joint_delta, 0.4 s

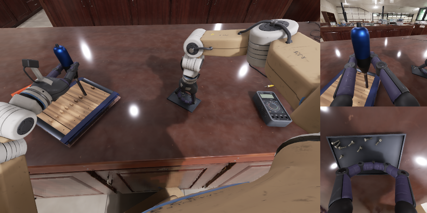R joints 89 39 -105 72 -73 2 -77, 455 -368 3, 1 0 -100, -94 -34 -1, 0, tips 0 -7 128, 0 6 129. L joints 30 -10 -5 101 -40 -41 110, 580 19 265, 78 -62 -9, -62 -78 4, 23, tips 0 -6 151, 0 -45 156. Torso joints 436. Base. Head -28 50. Camera 96 -38 540, 56 -30 -77, -47 -88 0

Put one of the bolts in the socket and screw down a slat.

R517500482508503513509500t500501500i500495497 L496501499498503504495485t503446452i497572482 T503
